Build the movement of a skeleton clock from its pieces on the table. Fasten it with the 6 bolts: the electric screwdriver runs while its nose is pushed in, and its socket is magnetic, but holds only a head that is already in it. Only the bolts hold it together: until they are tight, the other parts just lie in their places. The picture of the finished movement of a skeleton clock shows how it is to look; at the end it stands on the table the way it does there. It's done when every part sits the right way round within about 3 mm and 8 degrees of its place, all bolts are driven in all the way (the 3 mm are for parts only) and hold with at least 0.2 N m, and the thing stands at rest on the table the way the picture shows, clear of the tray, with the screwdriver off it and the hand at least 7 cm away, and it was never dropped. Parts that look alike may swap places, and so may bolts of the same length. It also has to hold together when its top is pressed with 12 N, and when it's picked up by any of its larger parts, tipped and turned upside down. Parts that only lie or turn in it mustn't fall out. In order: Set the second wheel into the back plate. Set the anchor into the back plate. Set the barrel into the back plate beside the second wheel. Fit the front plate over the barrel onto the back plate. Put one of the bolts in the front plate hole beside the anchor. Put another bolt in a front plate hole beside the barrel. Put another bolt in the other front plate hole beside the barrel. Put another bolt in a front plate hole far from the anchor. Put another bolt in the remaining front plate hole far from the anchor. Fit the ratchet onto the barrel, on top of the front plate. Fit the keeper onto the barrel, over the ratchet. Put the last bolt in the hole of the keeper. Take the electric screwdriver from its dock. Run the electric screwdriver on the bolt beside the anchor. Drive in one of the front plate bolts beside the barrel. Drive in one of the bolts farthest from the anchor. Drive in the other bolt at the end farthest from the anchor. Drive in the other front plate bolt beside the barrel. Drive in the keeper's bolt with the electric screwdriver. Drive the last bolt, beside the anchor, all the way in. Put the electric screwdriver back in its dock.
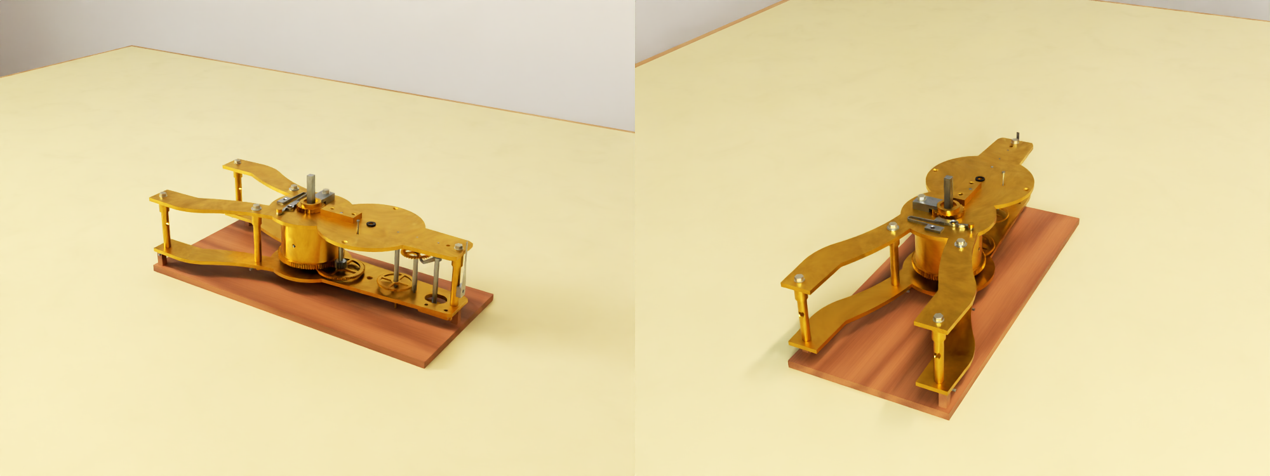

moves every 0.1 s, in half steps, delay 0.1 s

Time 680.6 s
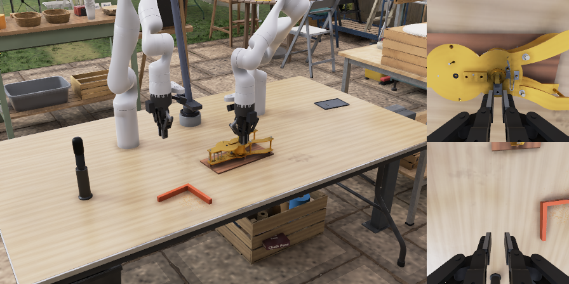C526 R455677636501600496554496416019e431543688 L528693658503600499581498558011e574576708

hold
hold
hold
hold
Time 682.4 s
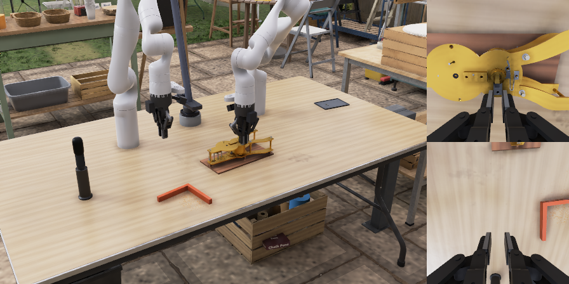C526 R455677636501600496554496416019e431543688 L528693658503600499581498558012e574576708

hold
L501494498
L501488498
L500478500
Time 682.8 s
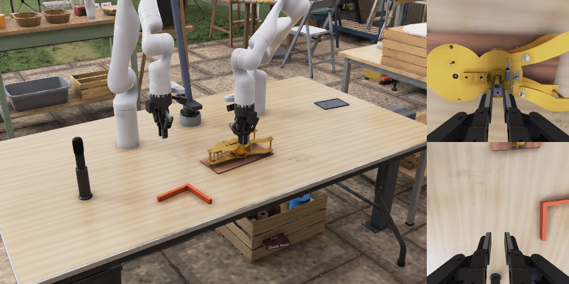C526 R455677636501600496554496416019e431543688 L528693658503600499581498559015e574576708

L500468504500500500494
L506460510500492500500
L518464518500482500500
L533476533500470500500
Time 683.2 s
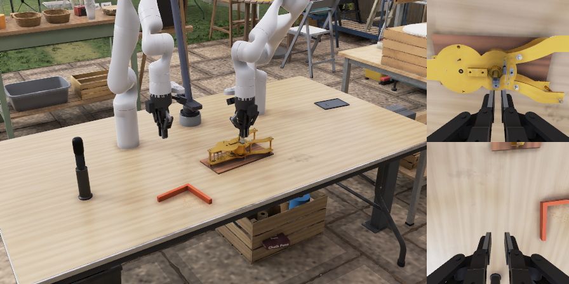C526 R455677636501600496554496416019e431543688 L529685660504600499577498564009e575571713

L544490550500456500500
L552500561500446500500
L554506564500442500500
L559508565500440500500
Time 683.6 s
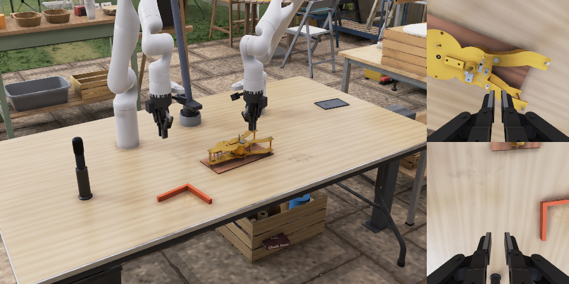C526 R455677636501600496554496416019e431543688 L539684671504600500553498585009e577564722

L561508568501438503500
L561506568501438503500
L560504570500440500500
L560504572500440500500
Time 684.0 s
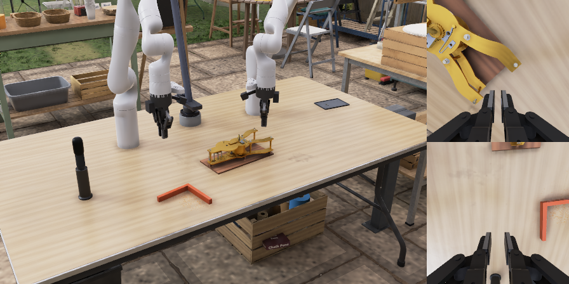C526 R455677636501600496554496416019e431543688 L551686686503600502510498599009e578556735

L560506570500440500500
L560508567500440500500
L558508566500440500500
L560506567500440500500
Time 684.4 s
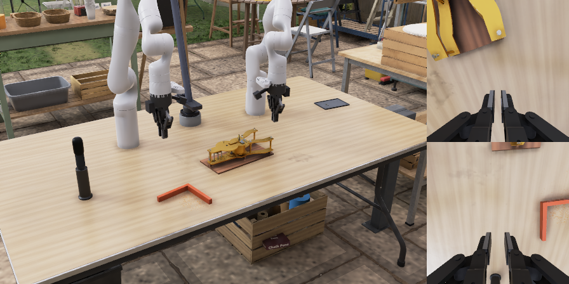C526 R455677636501600496554496416019e431543688 L566687703502600503460498592009e576549751

L560502567500440500500
L560504570502440501500
L560508572500440500500
L560510572500438500500
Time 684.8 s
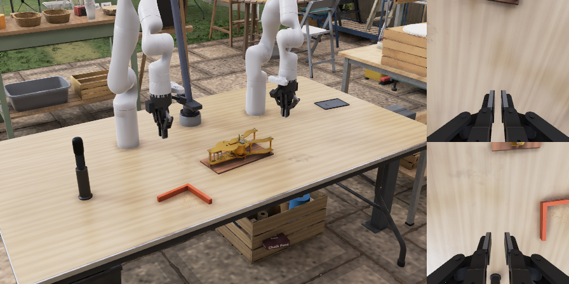C526 R455677636501600496554496416019e431543688 L577688717500600504428498569009e575546759

L559506569500438500500
L558504571500440500500
L556506574500440500500
L559508573501440498500
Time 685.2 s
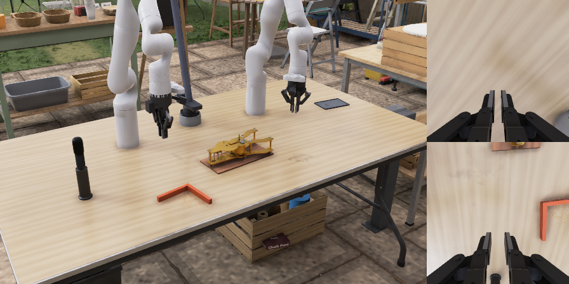C526 R455677636501600496554496416019e431543688 L590690734498600503403498525009e574544769

L562508571501440498500
L564506567500440500500
L562508571502440501500
L559510569501440498500
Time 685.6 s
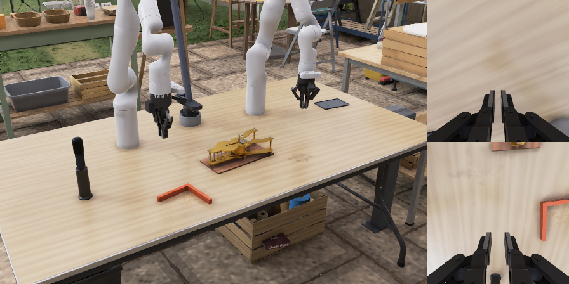C526 R455677636501600496554496416019e431543688 L602692749497600502402497480009e577544773

L554512569501438498500
L552508570501438498500
L553502571500440500500
L558500571500440500500
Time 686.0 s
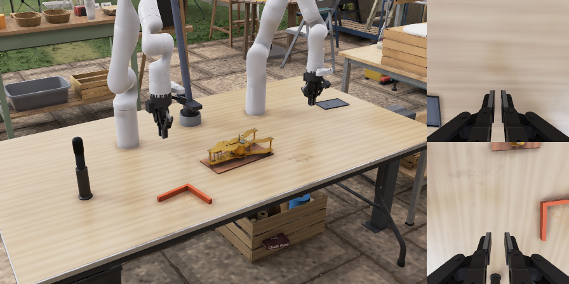C526 R455677636501600496554496416019e431543688 L613693764496600500421497438009e581546777

L560504572503440499500
L560508570503440499500
L560510567500440500500
L561510568500438500500
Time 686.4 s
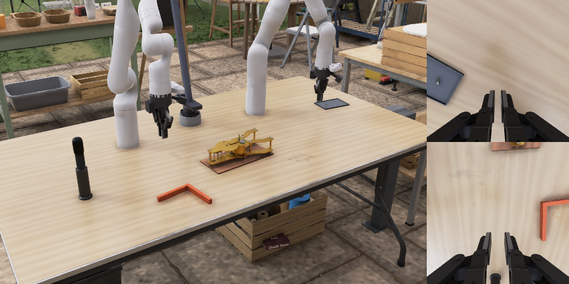C526 R455677636501600496554496416019e431543688 L624694777496600499451498413009e587547779

L560510570503438499500
L555510567503444499500
L548508559500450500500
L537506546500462500500
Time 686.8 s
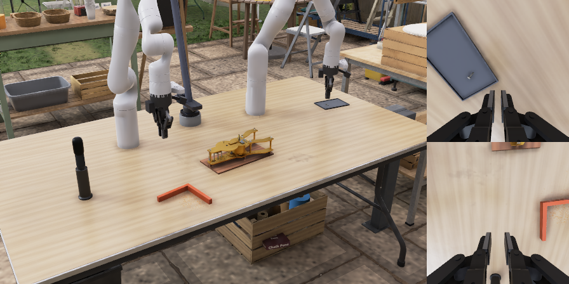C526 R455677636501600496554496416019e431543688 L637697791497600498497498400009e598552782

L524504528501476498500
L513502514501486498500
hold
hold
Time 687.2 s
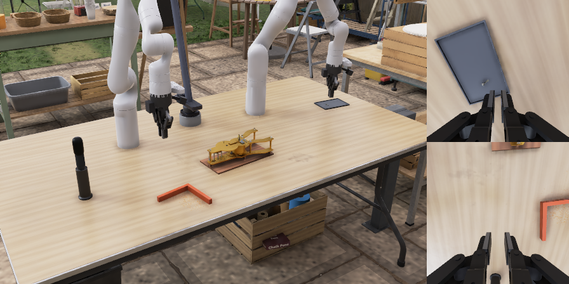C526 R455677636501600496554496416019e431543688 L641697795497600498510498401009e601554783

L501500498
hold
hold
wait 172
L500500500500504500500
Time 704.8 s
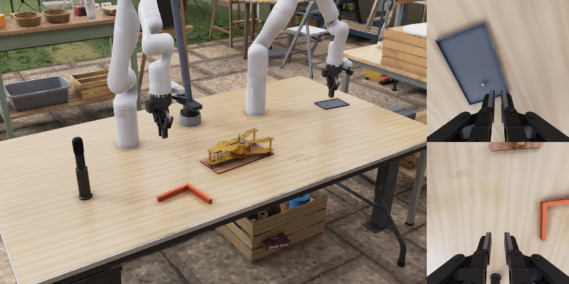C526 R455677636501600496554496416019e431543688 L641697795498600498510498400009e601554783

L499500502500512500500
L501500503500524500500
L503498504500536500500
L502498505500546500500
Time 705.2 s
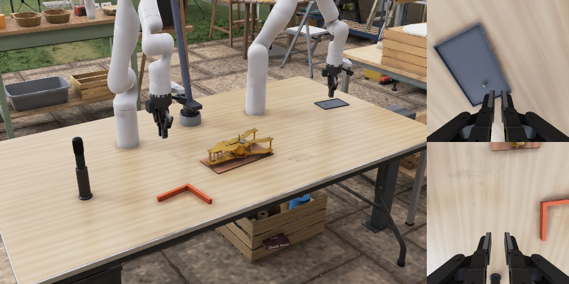C526 R455677636501600496554496416019e431543688 L641697796497600498493498400009e601554785

L499500511500556500500
L499502511500560500500
L501502512500560500500
L502502510500558500500
